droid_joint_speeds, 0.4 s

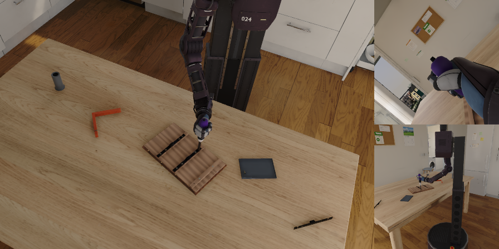R joints -13 12 -19 77 40 43 60, 429 -144 195, 83 55 11, 53 -84 12, 0, tips 31 52 87, 16 29 63, 4 27 62, -8 23 58, -18 24 54. Torso joints 855. Base. Camera 1176 -297 1208, -62 5 -79, 1 100 6

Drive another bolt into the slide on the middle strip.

[-0.06, 0.00, 0.04, 0.16, 0.03, -0.10, -0.07, 1.00, 0.000, 0.000, 0.000, 0.000, 0.000, 0.000, 0.000, 0.000, 0.000, 0.000, 0.000, 0.000, 0.000, 0.000, 0.000, 0.001, 0.000, 0.000, 0.000]
